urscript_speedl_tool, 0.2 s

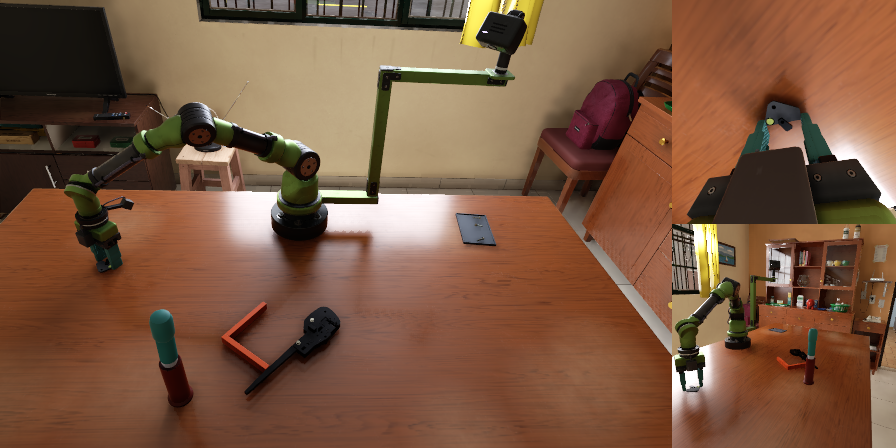R -556 782 830, 0 100 0, -88 0 47, 47. Camera 797, 3 61 79, 100 -5 0

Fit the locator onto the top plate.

speedl(in_tool([-0.001, 0.001, -0.011, 0.00, 0.00, 0.00]), a=5)
rq_move(155)
